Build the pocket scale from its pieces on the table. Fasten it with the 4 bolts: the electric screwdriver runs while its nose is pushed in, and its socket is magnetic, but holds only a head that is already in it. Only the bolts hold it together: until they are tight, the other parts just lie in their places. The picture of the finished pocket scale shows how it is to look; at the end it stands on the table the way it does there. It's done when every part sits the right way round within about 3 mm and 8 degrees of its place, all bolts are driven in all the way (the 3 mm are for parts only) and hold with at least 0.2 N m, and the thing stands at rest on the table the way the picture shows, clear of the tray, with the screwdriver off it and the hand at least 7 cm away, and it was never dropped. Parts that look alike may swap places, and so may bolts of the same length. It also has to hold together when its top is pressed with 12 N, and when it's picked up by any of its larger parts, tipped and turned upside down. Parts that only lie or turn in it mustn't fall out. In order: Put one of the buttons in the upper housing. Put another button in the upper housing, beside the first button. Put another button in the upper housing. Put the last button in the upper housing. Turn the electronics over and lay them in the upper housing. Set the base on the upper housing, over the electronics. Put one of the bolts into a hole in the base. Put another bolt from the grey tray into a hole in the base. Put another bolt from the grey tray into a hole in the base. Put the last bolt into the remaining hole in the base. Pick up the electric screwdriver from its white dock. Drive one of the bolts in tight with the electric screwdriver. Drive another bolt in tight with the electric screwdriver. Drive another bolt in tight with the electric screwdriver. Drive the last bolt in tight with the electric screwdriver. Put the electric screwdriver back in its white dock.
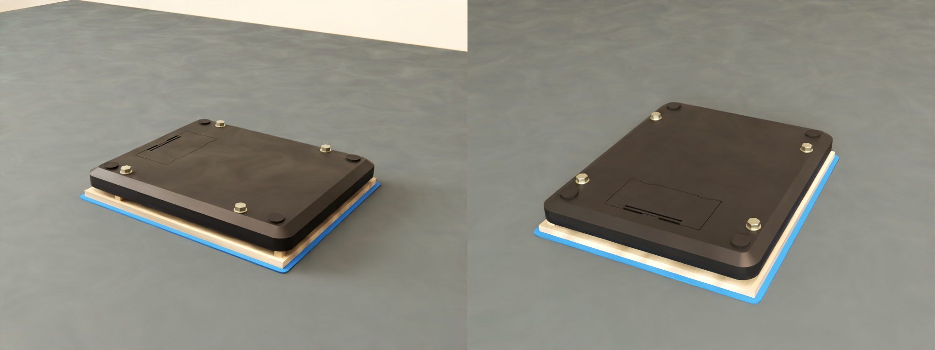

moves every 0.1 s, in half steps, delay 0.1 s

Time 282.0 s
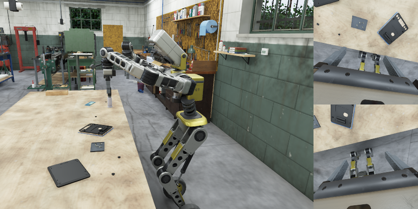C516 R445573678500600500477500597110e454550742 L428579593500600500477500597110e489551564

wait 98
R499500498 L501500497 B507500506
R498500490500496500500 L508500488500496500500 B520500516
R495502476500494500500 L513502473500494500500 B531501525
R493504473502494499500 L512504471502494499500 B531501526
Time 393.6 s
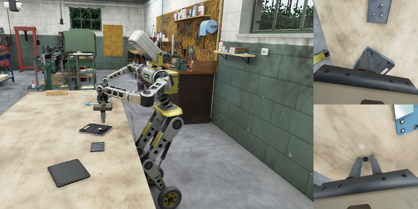C516 R375659818500600500406500535027e440573826 L416634609500600500400500495000e485588590

R500500500500502500489
hold
hold
hold
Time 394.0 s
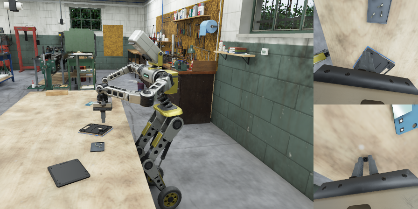C516 R375659818500600500407500537016e440573826 L416634609500600500400500495000e485588590

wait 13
R500498500
R500496500
hold
R500498500
hold
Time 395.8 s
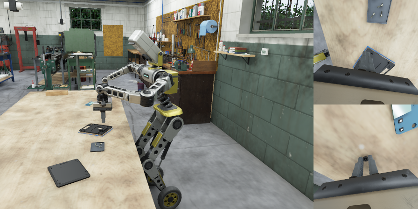C516 R375659818500600500407500537016e440573826 L416634609500600500400500495000e485588590

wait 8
R500500500500500500494
hold
R500500500500500500494
hold
hold
hold
hold
R500490500
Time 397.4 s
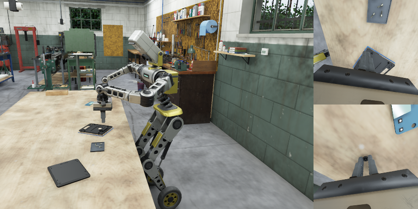C516 R375659818500600500407500537015e440573826 L416634609500600500400500495000e485588590

R499476498
R499476498
R500488500
hold
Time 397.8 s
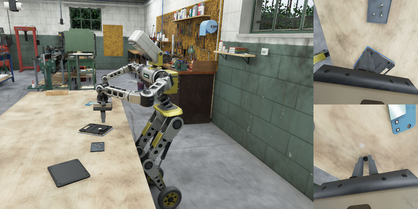C516 R375655818500600500407500537015e441572827 L416634609500600500400500495000e485588590

hold
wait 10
R500492500
R499470498
R500444496
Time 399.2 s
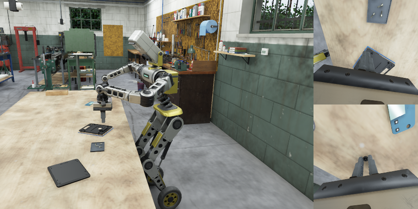C516 R375654818500600500407500537015e441572827 L416634609500600500400500495000e485588590

R500418489
R499404477500498500500
R499402460
R500410442
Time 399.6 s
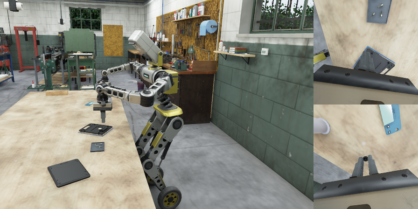C516 R375641816500600500407500536015e445569828 L416634609500600500400500495000e485588590

R505420427
R508426419500498500500
R505430418
R502434415499498498500
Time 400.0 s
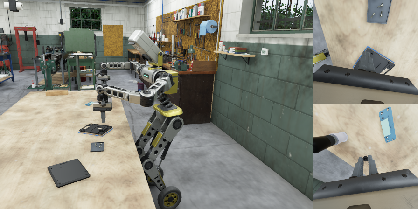C516 R376622803500600500407500536015e443569827 L416634609500600500400500495000e485588590

R501436409
R503440406e441512466
R505452403500498500500
R507466400e439506456
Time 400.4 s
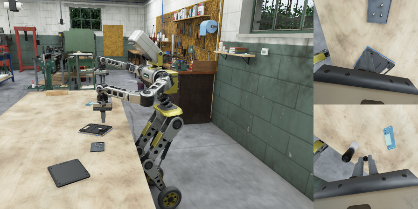C516 R376606782500600500406500535015e432573822 L416634609500600500400500495000e485588590

R506482394 Le500508500
R504490388e436502444
R504498388499498498500e442484444
R502496389e449468443
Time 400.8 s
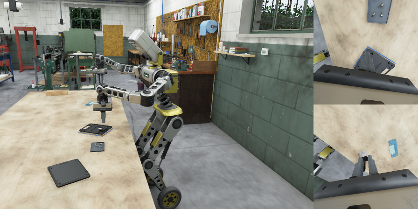C516 R378602762500600500406500534015e418576811 L416635609500600500400500495000e485588590

R503502391e453468437 Le499506498
R503500391498498501500e456464434
R505500392e459472426 Le499506498
R506500389e463468420
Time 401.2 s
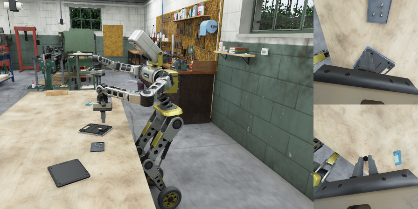C516 R378601736500600501405500533015e407569797 L416635609500600500400500495000e485588590

R505502392
R505500390498498501500
R505514392
R504528394500498500500
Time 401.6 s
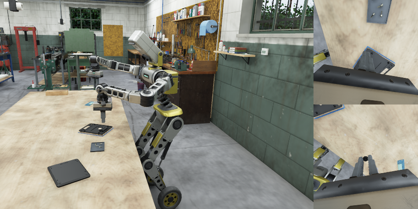C516 R380601712500600500405500532015e400564778 L416634609500600499400500495000e485588590

R503542402e487506415
R503556408 Le500500500
R504568416498498501500
R506580424e501534433
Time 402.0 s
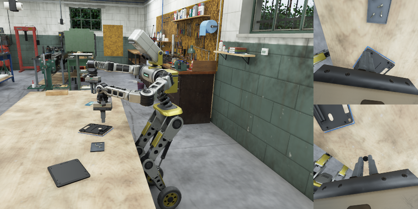C516 R381609690500600501405500531015e397566759 L416634609500600499400500495000e485587590

R503580428 Le500498500
R503584429499498503500
R505586427
R505580427
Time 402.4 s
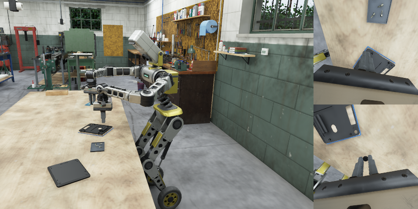C516 R382627674500600501405500530015e398575744 L416635609500600500400500495000e485588590

R504580431498498501500
R502576441
R499570461
R499560481
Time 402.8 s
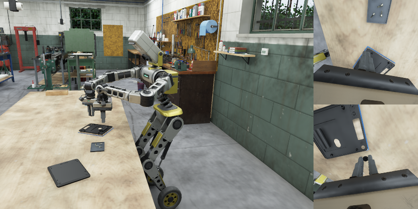C516 R383642661500600500404500529015e404583728 L416634609500600500400500495000e485588590

R500548494
R499534498
R500518500
hold
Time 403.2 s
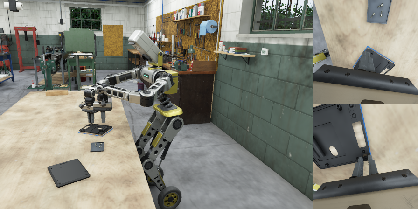C516 R383654657500600500404500529015e407589724 L416634609500600500400500495000e485588590

hold
hold
R500500500
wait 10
R500502500
R499504498
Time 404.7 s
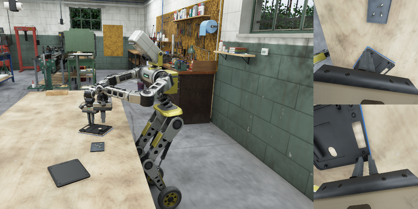C516 R383655657500600500404500529015e407589724 L416634609500600500400500495000e485588590

R499508498
R499508498
R500508500
hold
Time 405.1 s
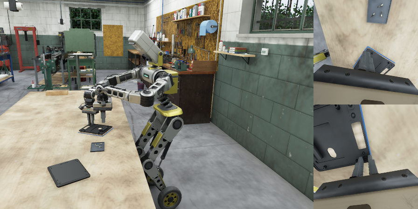C516 R382656657500600500404500529015e407589723 L416634609500600500400500495000e485588590

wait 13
R502502499
R502498499
R502496499
hold
R500500500
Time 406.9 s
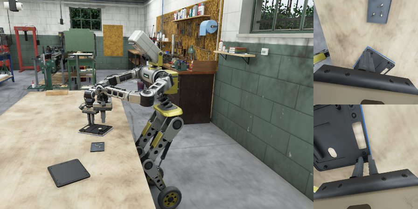C516 R383655657500600500404500529015e407589724 L416634609500600500400500495000e485588590

R500504500
R500506500
R500506500
hold
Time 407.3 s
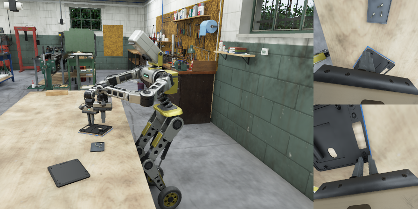C516 R383656657500600500404500529015e407590723 L416634609500600500400500495000e485588590

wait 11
R500506500500500500515
R500504500500500500504
R498504501
R506502498
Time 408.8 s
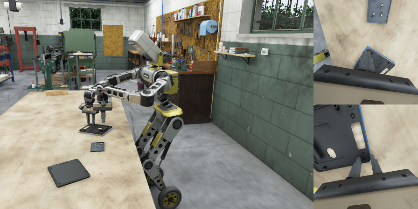C516 R382656657499600500404499529028e407590724 L416634609500600500400500495000e485588590

hold
R502496499
R500490500499498498481
R498488501
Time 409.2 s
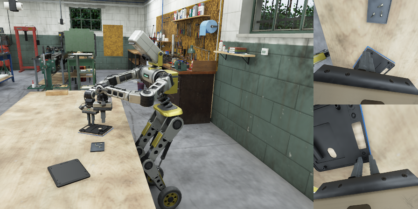C516 R383656657499600500404499529019e407590723 L416634609500600500400500495000e485588590

R498494501500500500500
R500502500
R500508500
R502510499
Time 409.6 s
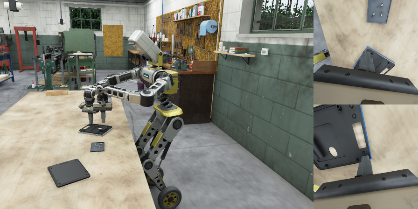C516 R382654657500600500404500528000e407589724 L416634609500600500400500495000e485588590

R500510500
hold
hold
hold
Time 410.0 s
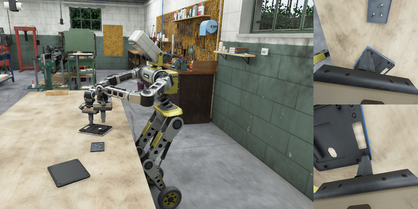C516 R383656657500600500404500528000e407590723 L416634609500600500400500495000e485588590

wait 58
R499488503
R496464506500500500540e490474508
R484444524500500500540
R470440549500498500540
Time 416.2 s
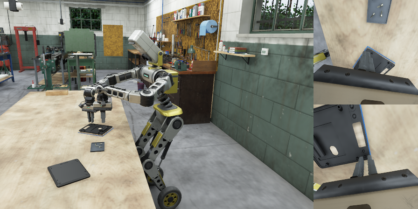C516 R382651658500600500404500528028e406588724 L416634609500600500400500495000e485588590

R458460576500498500526
R448482590
R449498597502498499500
R451498596e482492579
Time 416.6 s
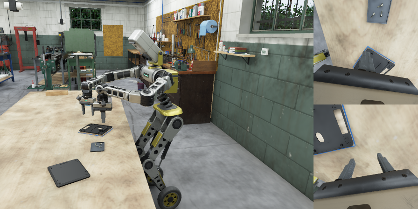C516 R372644674499600500404499527066e400583739 L416634609500600500400500495000e485587590

R449498597
R447498597500498500500
R445500598
R445502598500498500500
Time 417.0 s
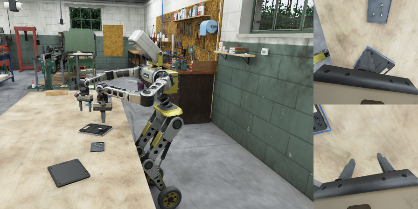C516 R361643695500600500403500526066e397582755 L416634609500600500400500495000e485588590

R450500598
R456500598502498499500e505490559
R463502599
R466502602500498500500
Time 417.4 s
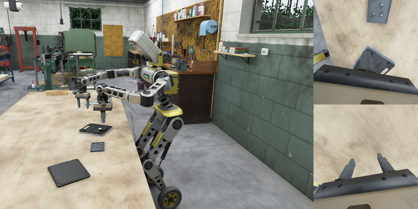C516 R351644716500600500403500524066e398582769 L416635609500600500400500495000e485588590

R472502606
R480506610500498500500
R486508607e522494560
R488508607500498500500
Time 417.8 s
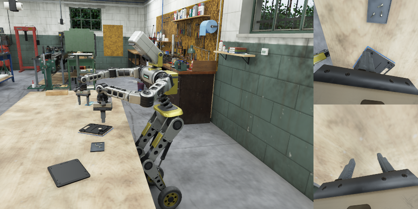C516 R346644739500600500403500523066e401582783 L416634609500600500400500495000e485589590

R488506607500498500500
R488508609
R488504609
R490504608500498500500
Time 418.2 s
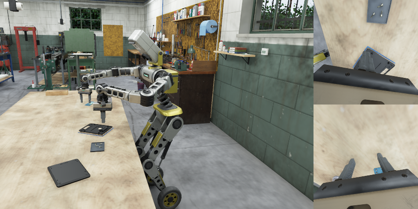C516 R343646762500600500402500522066e406581794 L416634609500600500400500495000e485587590

R492504607
R491506605502498499500
R493516594
R496532575501498502500
